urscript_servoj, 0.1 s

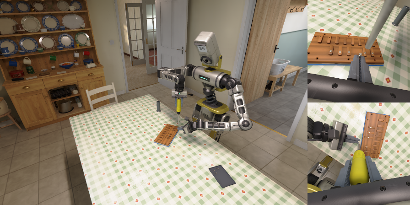R joints 95 11 -83 95 -85 97 34, 394 24 305, 1 1 -100, 78 -63 0, 32. L joints 20 43 -52 106 -100 34 -46, 395 39 90, 26 -82 -51, -95 -31 1, 2. Torso joints 457. Base. Camera 1137 885 936, -46 -76 -47, -84 54 -5
servoj([1.6509, 0.1904, -1.4544, 1.6506, -1.4875, 1.6872, 0.5853]) # right
rq_move(180) # right
servoj([0.3456, 0.7421, -0.8992, 1.8459, -1.7391, 0.5963, -0.8098]) # left
rq_move(251) # left
set_torso([0.457])
set_base([0.000, 0.000, 0.0000])

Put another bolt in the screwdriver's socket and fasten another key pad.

servoj([1.6380, 0.1933, -1.4644, 1.6583, -1.4985, 1.6766, 0.5888]) # right
rq_move(255) # right
rq_move(255) # left
set_base([0.000, 0.000, -0.0001])
